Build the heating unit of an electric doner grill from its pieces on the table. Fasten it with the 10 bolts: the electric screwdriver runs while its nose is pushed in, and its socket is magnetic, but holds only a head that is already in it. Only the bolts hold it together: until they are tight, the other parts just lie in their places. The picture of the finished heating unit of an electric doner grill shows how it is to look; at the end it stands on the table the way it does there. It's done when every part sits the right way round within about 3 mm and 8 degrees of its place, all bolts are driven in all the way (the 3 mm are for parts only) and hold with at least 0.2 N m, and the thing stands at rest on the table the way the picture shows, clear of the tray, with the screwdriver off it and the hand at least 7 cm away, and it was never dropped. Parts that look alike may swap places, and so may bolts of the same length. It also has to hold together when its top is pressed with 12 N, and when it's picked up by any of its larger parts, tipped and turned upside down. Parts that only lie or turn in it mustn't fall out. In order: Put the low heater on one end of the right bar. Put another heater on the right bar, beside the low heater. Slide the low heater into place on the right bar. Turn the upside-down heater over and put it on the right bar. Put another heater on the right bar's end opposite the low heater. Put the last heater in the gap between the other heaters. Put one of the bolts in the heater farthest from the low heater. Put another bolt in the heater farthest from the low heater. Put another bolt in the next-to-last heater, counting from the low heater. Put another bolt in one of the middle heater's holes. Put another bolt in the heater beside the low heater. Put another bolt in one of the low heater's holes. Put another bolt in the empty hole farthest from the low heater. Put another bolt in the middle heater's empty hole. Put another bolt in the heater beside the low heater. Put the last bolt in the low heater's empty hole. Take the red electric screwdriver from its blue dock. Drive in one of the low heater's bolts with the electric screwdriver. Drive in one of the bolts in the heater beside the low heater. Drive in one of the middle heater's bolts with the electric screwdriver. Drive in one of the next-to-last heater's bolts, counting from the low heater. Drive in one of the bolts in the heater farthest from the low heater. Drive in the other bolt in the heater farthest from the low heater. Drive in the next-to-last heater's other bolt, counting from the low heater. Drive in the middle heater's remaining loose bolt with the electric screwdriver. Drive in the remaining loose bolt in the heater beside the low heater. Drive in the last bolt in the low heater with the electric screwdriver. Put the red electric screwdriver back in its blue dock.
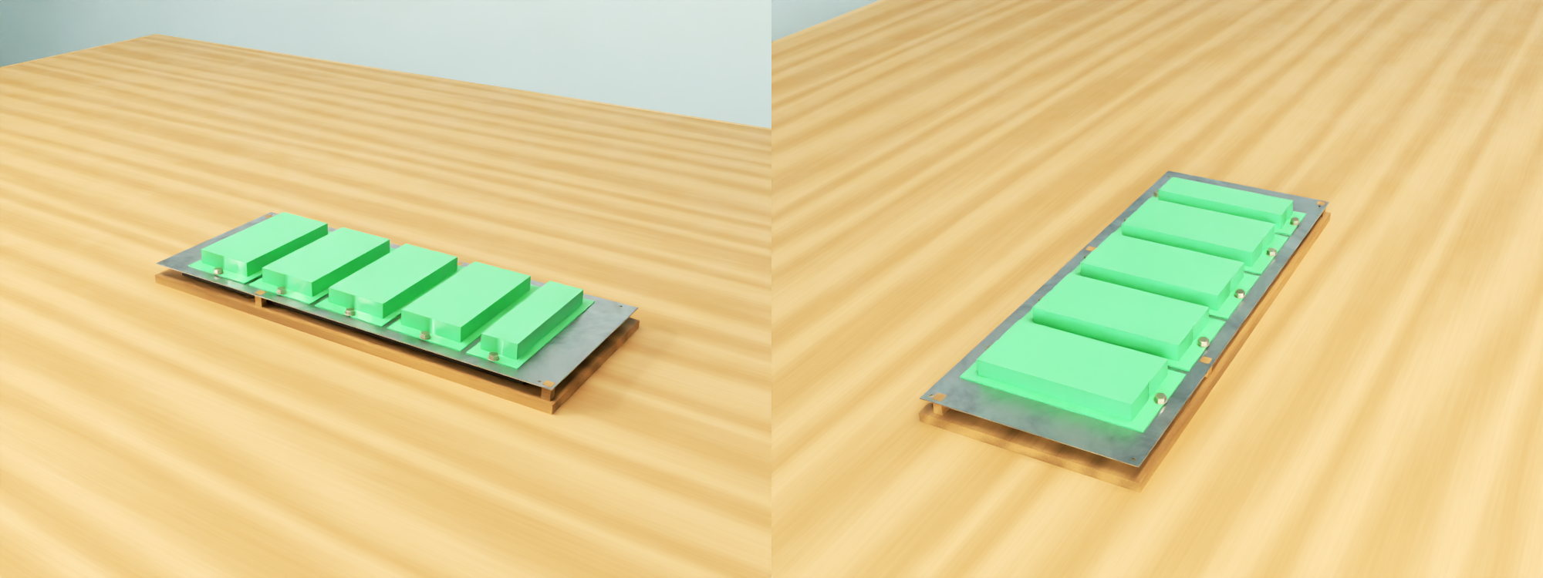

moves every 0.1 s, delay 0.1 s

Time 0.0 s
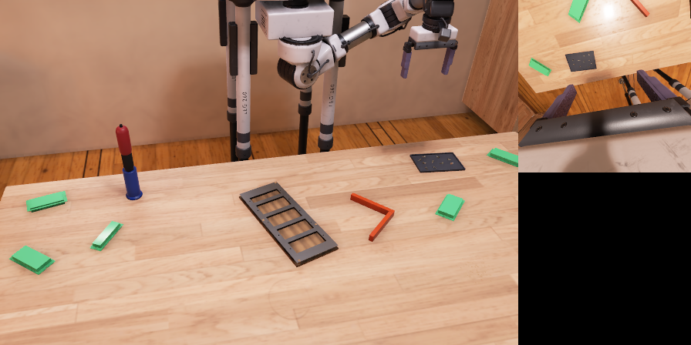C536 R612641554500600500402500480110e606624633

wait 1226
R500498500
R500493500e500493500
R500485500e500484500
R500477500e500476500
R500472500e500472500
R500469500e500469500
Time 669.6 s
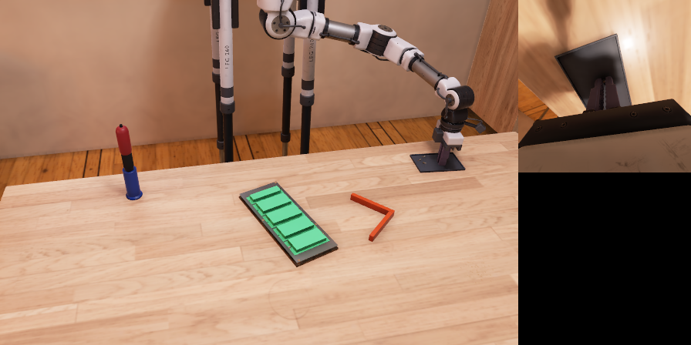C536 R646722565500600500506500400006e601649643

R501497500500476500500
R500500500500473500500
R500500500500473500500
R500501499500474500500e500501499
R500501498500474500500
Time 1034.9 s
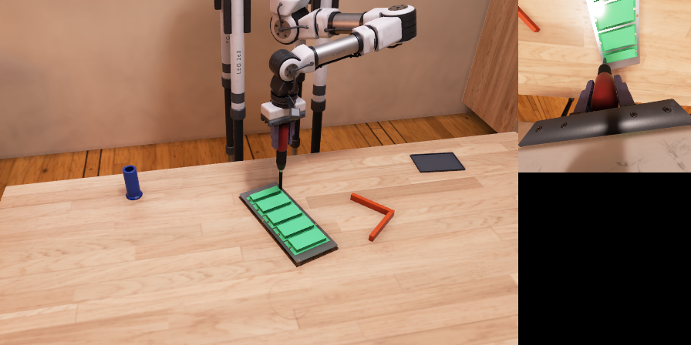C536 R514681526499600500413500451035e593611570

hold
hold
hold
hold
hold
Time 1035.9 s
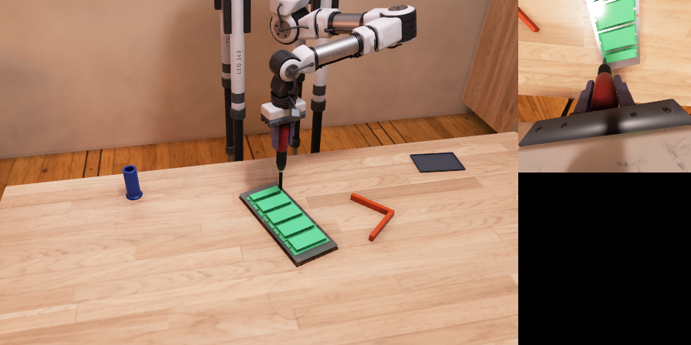C536 R514681526499600500413499451035e593611570

hold
hold
hold
hold
hold
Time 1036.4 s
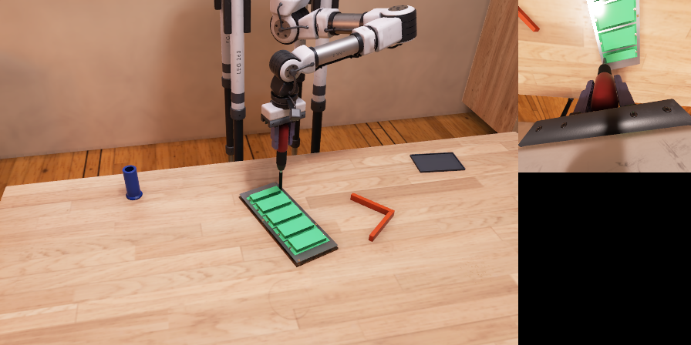C536 R514681526499600500413499450035e593611570

hold
hold
hold
hold
hold
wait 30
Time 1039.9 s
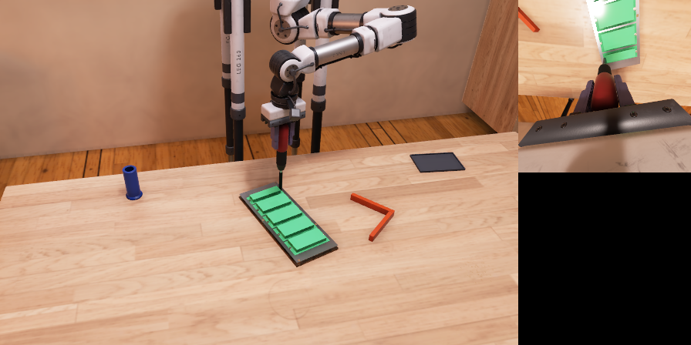C536 R514681526499600500413499451035e593612570

hold
hold
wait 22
R500502500
R500497499
R500491499
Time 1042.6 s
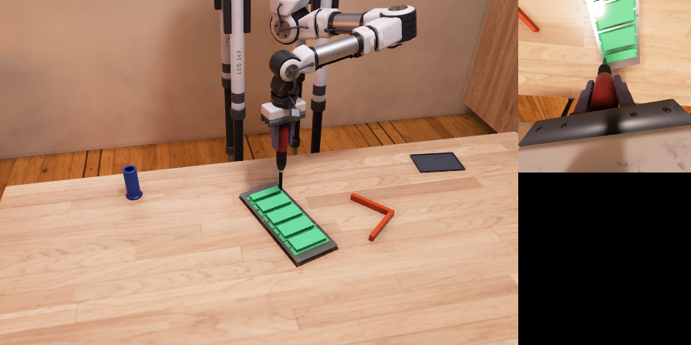C536 R514680526499600501413499451035e593611570

R500484499
R497476500
R486473500
R472474500
R458481499
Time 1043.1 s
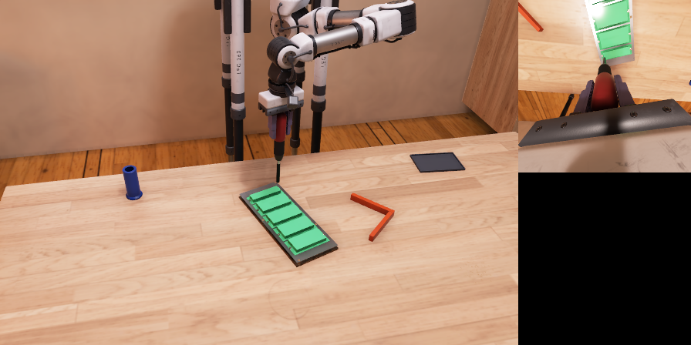C536 R509670526499600500413499451035e589606568

R449488500
R446491500
R446489500
R446487500
R446486501
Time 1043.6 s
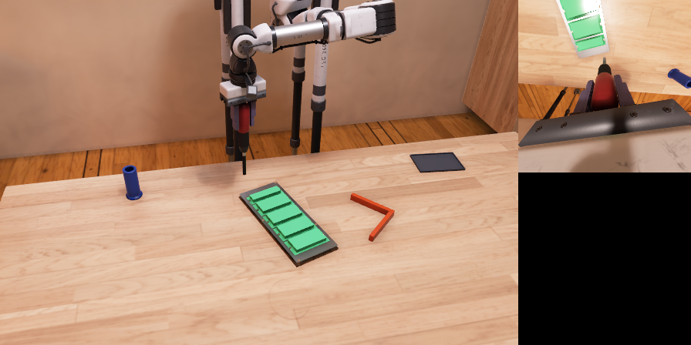C536 R483664526499600501413500451035e569602552

R447487501
R447489501
R447491500e451503480
R446491500e450510480
R445490499
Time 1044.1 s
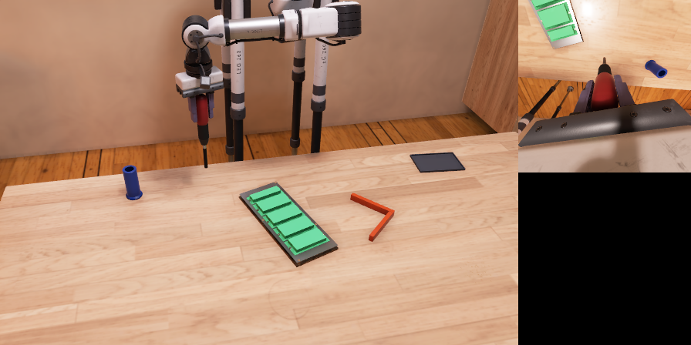C536 R455659526499600501413500451035e545602542

R445488500
R445488499500500500500
R445489499
R445492498
R447494497
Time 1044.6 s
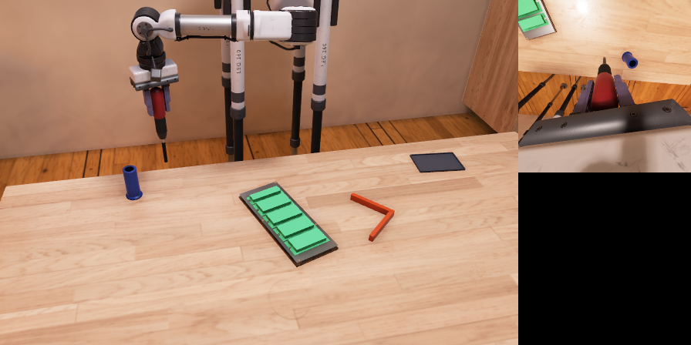C536 R427654526500600501413500451035e516602539

R451497497
R457500497
R467501497
R477501498
R488500499
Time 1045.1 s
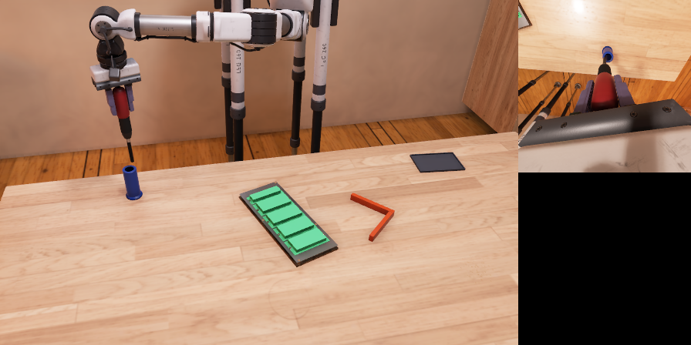C536 R407654524500600501413500451035e496604543

hold
hold
hold
hold
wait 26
R500502500
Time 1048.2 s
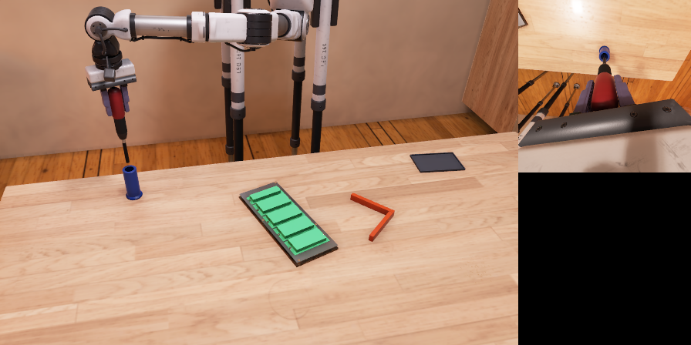C536 R406654524499600501413500451035e495604543

R501510501
R501520501
R501529500
R500534500
R501538501
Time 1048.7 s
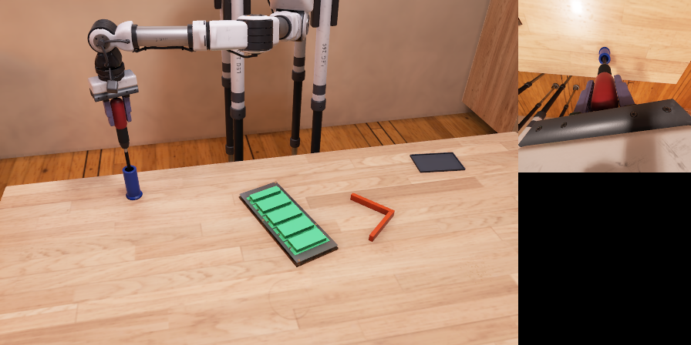C536 R407666524499600501413500451035e496610541

R501535501500501500500
R501527501
R500518500
R500514501
R499512501
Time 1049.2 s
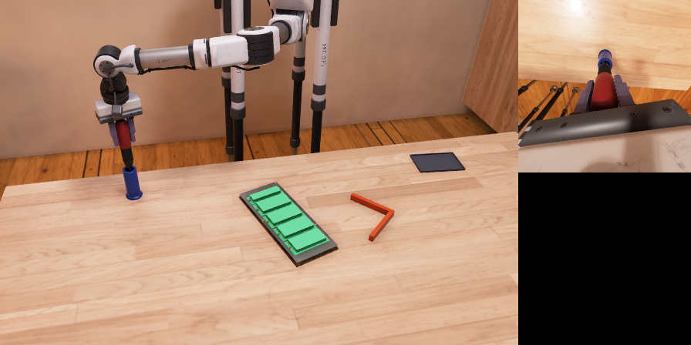C536 R407679525499600501413500451035e496616540

R499511500
R499508499
hold
R500500501
hold
hold
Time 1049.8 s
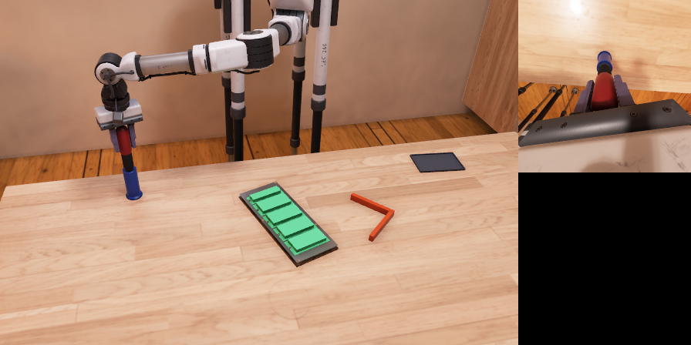C536 R407683524499600500413499451035e496618540

hold
R500501501501500500523
hold
hold
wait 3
R500498500
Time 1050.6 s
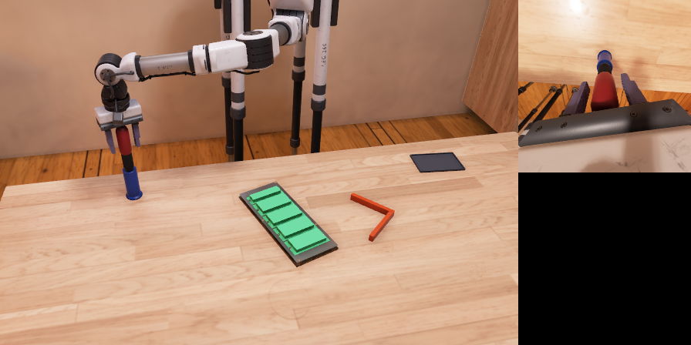C536 R407683525499600501413500451058e496618540

R500492499
R500484499
R500473500
R500465501
R500457500
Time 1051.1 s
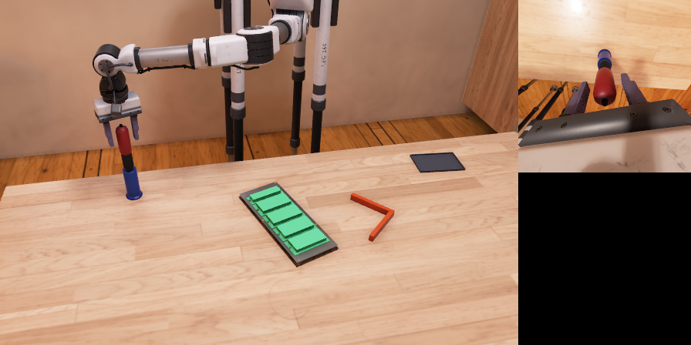C536 R407673525499600501413500451058e496613540

R500454500
R499456500
R498464500
R498474499
R499483499
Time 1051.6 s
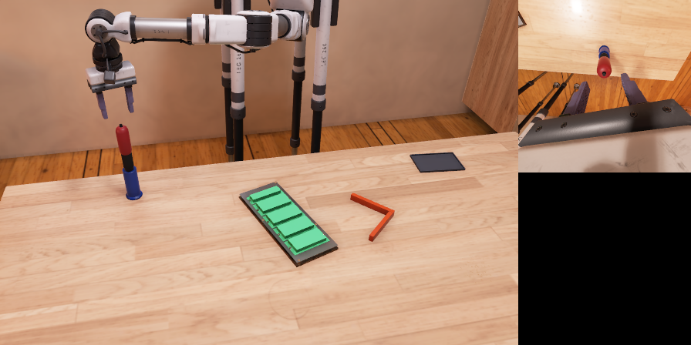C536 R406653525499600501413500451058e494604543

R500491500
hold
hold
hold
hold
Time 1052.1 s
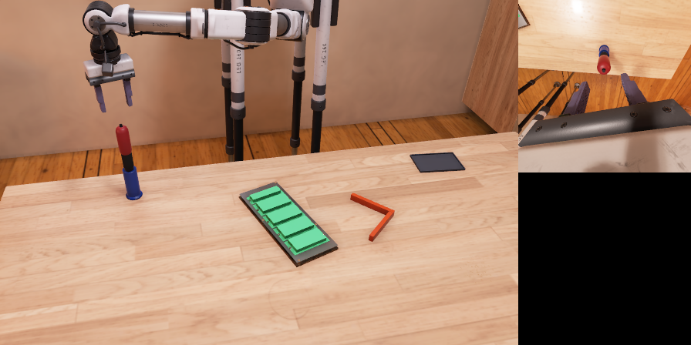C536 R406651525499600501413500451058e494603544

hold
hold
hold
hold
hold
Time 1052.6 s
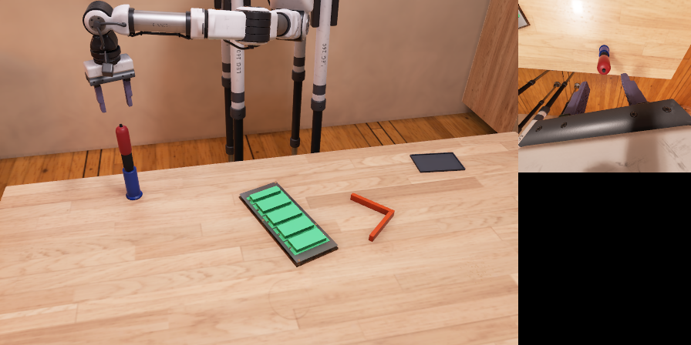C536 R406651525499600501413500451058e494603544

done
